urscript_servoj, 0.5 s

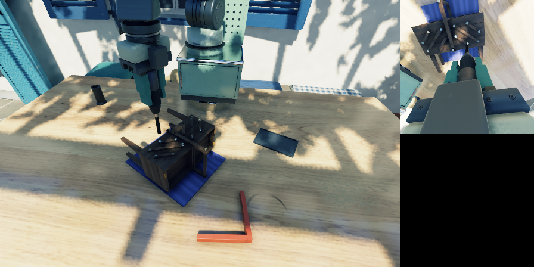R joints 21 26 16 109 -10 47 -61, 444 -99 275, 0 0 -100, 87 -49 0, 32. Camera 816 61 502, -74 -9 -66, -14 99 1
servoj([0.3732, 0.4525, 0.2804, 1.8951, -0.1705, 0.8176, -1.0616])
rq_move(167)

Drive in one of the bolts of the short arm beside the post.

servoj([0.3609, 0.4926, 0.2720, 1.8806, -0.1831, 0.7932, -1.0496])
rq_move(194)
